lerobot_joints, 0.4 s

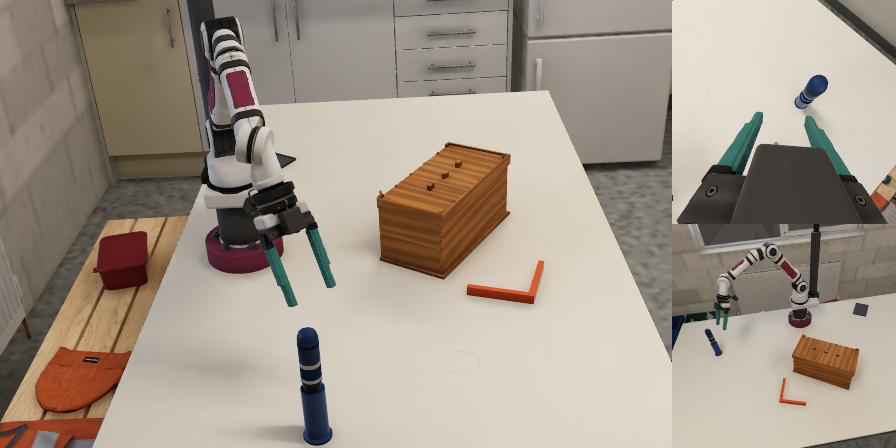R joints 72 28 87 3 49 -42, 205 -491 228, 30 -32 -90, -79 -61 -5, 62. Camera 363 -1603 975, -8 87 -49, 100 5 -8
{"j1.pos": 72.2, "j2.pos": 28.3, "j3.pos": 87.2, "j4.pos": 3.1, "j5.pos": 49.0, "j6.pos": -41.8, "grip.pos": 77}

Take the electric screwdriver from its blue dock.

{"j1.pos": 76.7, "j2.pos": 38.1, "j3.pos": 78.4, "j4.pos": 9.0, "j5.pos": 44.7, "j6.pos": -51.5, "grip.pos": 77}
